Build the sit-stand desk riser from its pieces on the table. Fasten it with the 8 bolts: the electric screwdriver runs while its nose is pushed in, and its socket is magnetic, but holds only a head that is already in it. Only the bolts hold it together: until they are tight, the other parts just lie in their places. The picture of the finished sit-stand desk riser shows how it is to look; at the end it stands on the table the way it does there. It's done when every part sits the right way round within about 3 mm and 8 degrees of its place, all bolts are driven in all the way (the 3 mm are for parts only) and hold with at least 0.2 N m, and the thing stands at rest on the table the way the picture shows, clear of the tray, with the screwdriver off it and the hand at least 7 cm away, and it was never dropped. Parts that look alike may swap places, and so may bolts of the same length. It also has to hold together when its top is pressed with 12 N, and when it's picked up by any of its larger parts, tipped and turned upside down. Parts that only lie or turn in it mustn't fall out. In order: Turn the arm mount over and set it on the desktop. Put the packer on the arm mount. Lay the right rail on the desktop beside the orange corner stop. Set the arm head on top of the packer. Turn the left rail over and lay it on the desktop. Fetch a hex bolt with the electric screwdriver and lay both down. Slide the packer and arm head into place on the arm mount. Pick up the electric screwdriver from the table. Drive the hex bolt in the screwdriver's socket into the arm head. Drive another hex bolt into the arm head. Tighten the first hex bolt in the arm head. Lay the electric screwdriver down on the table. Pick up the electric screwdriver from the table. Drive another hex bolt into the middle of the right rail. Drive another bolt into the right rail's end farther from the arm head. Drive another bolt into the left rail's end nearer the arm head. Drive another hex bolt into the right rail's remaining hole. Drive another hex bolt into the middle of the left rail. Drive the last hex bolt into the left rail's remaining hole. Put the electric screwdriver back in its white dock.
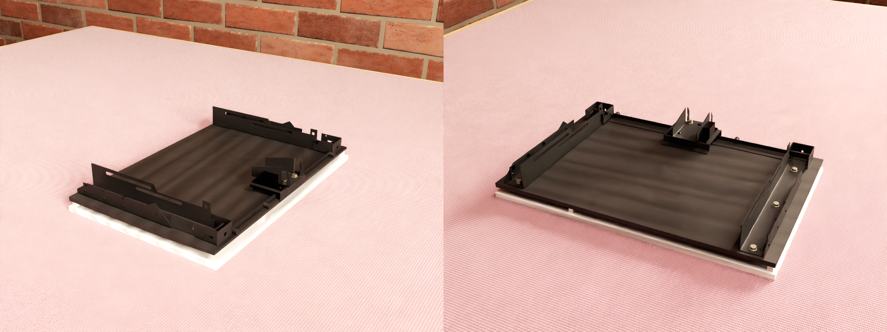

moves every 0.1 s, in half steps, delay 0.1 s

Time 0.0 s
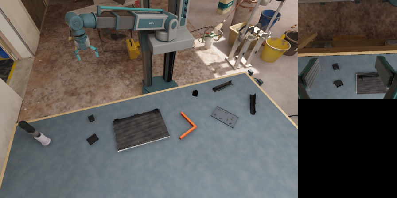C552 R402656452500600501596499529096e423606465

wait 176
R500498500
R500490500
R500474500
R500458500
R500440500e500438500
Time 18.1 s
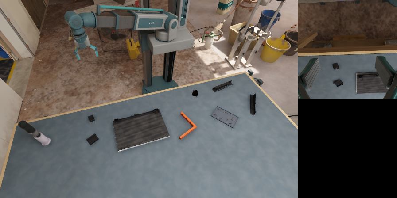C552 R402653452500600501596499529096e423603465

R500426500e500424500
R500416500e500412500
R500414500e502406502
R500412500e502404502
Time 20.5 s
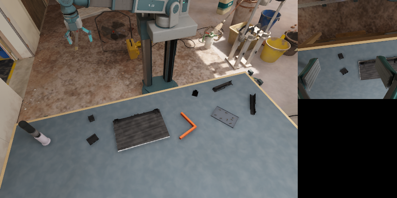C552 R402628448500600502598499517096e423577461

R506578404500570500500
R509580406500572500500
R511580407498572500500
R511582411498574500500
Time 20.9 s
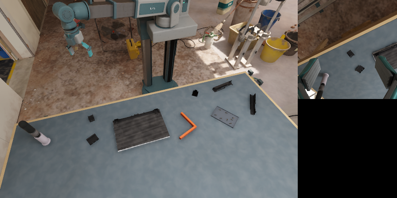C552 R404639434501600502598499481096e423587448

R511584407498574500500
R508584402500574500500
R507584398500572500500
R505584398500572500500
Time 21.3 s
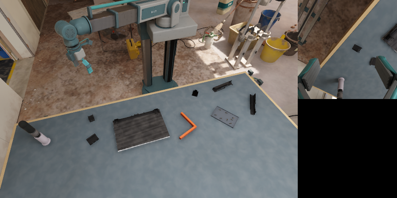C552 R407652420501600501583499444096e424598435

R506582400498572500500
R506582402498574500500
R508582400498574500500
R508582400500574500500
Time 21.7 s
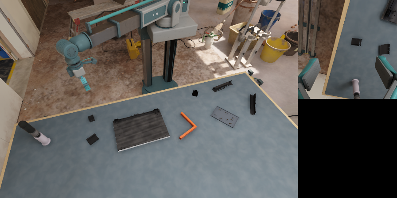C552 R409666404502600501555500416096e423609420

R505582396500572500500
R501580397500572500500
R501578397498572500500
R502576401498572500500
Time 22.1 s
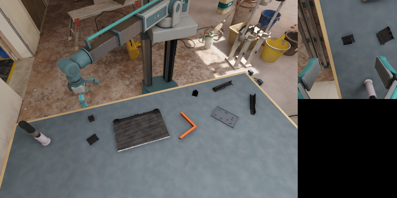C552 R411678388502600500518500402096e423621405

R502578405498572500500
R505578406500574500500
R507582408500574500500
R511582407500574500500
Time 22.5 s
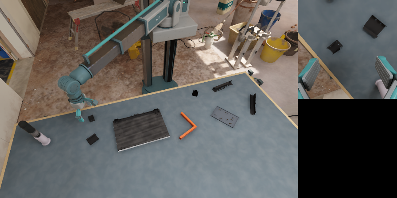C552 R412691371501600499479500402096e423631390

R513582409498570500500
R514578413498568500500
R509564426498556500500
R506548445500542500500
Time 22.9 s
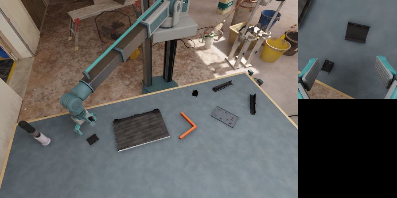C552 R414703356501600499443500418096e423643377

R503528465500526500500
hold
hold
hold
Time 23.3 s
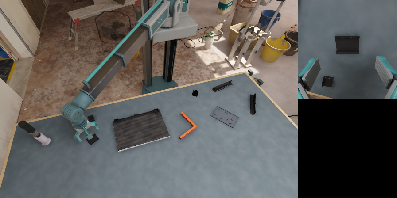C552 R415710348501600499429500430096e424648370

hold
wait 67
R498500500495500497500
R494502503491500493500
R489506510479500483500
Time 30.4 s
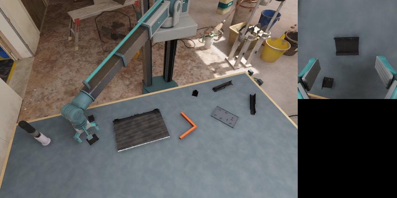C552 R415710347501600498428499430096e424649370

R486510516468498472496
R483514521458498462500
R483514523451498457494
R481514523447500453500
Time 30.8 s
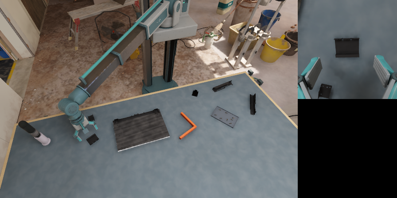C552 R413711350516597481429498430090e416651379

R481512523444500451500
R477512524444500451500
R475512524444498451496
R475512524445498453500
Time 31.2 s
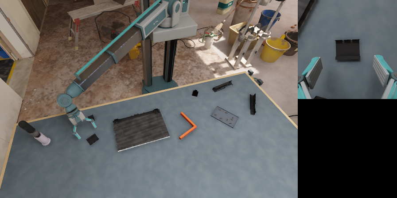C552 R410712353539580455428496430088e402660395

R477512524447500453500
R490520512456500462500
R505532495470500474500
R517538479484500486500
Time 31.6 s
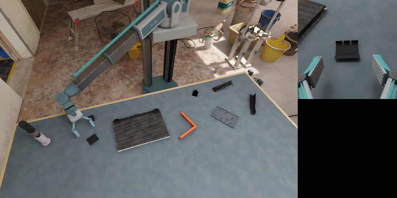C552 R407713357556555437428495431086e390675409

R519536475
R517530475
R515522480498500498500
R514518484
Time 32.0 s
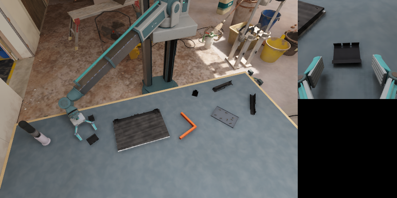C552 R410719353558549435427494431086e390684408

R513514490
hold
hold
hold
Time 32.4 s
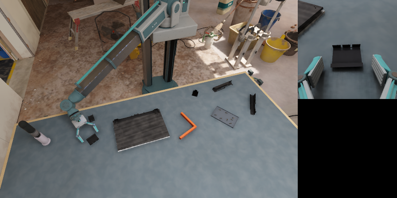C552 R412721351558548434427494431086e391686406

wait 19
R500500500500500500470
hold
hold
hold
hold
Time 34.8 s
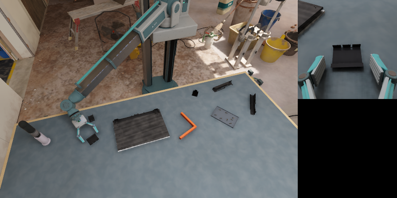C552 R412721351558548435427494431073e392687406

hold
hold
R500500500500500500497
R500500500500500500497
R500500500500500500497
R500500500500500500497
R500500500500500500497
R500500500500500500497
R500500500500500500497
R500500500500500500497
R500500500500500500497
R500500500500500500497
R500500500500500500497
R500500500500500500497
R500500500500500500497
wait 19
R500486500
R500464500
R502450500509500507500
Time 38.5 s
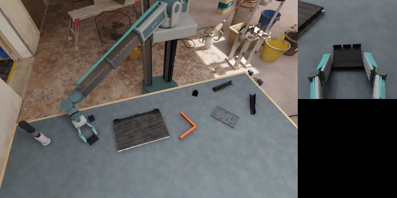C552 R412720351558548435427494431059e392686406

R506448499525500517500
R512462496540500527497
R513478494552500535497
R515488492556500540497
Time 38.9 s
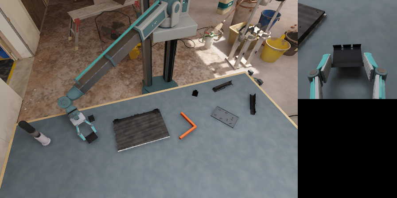C552 R413714351555558440428496431059e394675403

R517494491559502542497
R517494493561502544500
R515494494561504546497
R515496494559504546500
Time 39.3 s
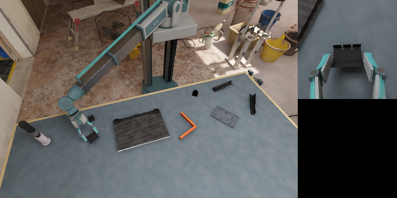C552 R415713350539584462428502431059e405661391

R515496492559504546500
R513494492559502548500
R513494494559502548500
R514494496559502548500
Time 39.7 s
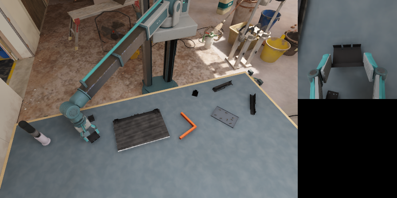C552 R418714349516598491425506434059e418653374

R514492496558504550500
R514492496558504550500
R514492496556502551500
R516492496556502551500
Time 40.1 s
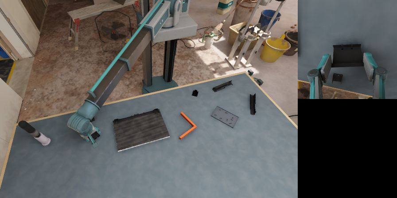C552 R419714348490597523423506437059e433654357

R517492493556502551500
R517498491549502547500
R515508492542502540500
R511520494528500528500
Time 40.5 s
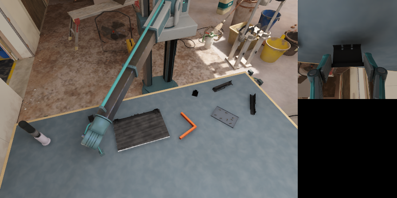C552 R421714348466580549420503439059e447662342

R510532497514500514500
R509534495498500498500
R510528488480500485500
R512520484466500475500
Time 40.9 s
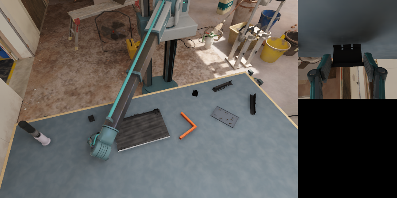C552 R422718348458570558420501440059e452671337

R515512480457500470500
R515510480455500468500
R515512478453500466500
R514516482453500466500
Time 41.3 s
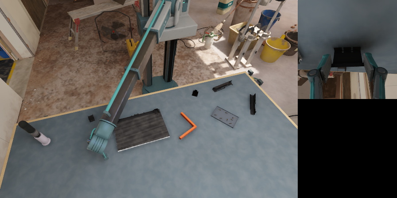C552 R425720344468585543420501440059e449665342

R510516484453500466500
R508516489453500466500
R506516489453500466497
R505518491453500466497
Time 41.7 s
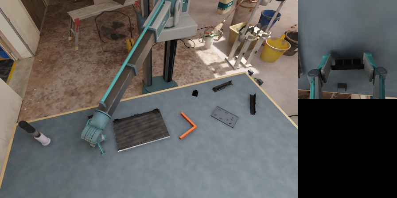C552 R427721341485597520420500440059e443660352

R503518492455500466500
R501518494457500470500
R499514496464500475500
R500510498475500481507
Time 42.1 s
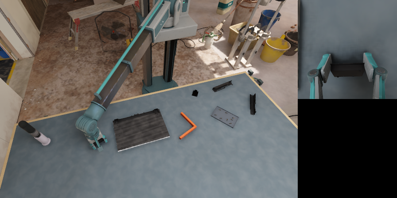C552 R428723339502600496420499440059e435661364

hold
R500504500493500495500
R500502500
hold
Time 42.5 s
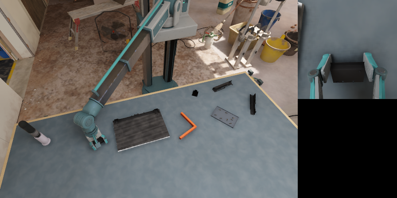C552 R428724339510598485420499440058e431662369

hold
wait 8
R500500500500500500521
hold
hold
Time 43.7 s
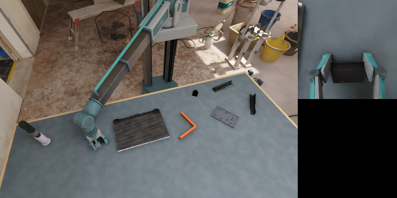C552 R428724339510598484420499440060e431662369

hold
hold
hold
hold
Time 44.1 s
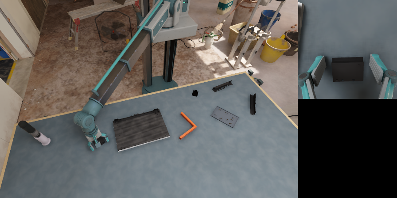C552 R428724339510598484420499440079e431662369

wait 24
R498492500
R498482502
R497468505500494500500
R495456507498486502500
R495460507499470506500
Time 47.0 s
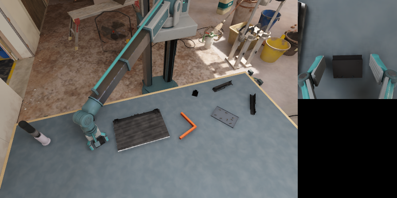C552 R428721339511598485421499439079e431660370

R497472505497452508500
R498484502497438510500
R500492502497428510500
R500496502498426512500
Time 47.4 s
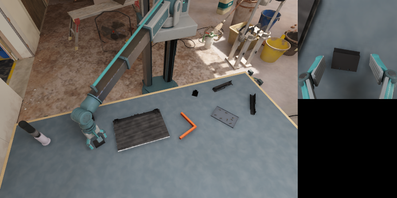C552 R428717341510598486439495421079e431656370

R498498502498424512504
R498498502497424510500
R498498502497424510500
R500498500497424510500
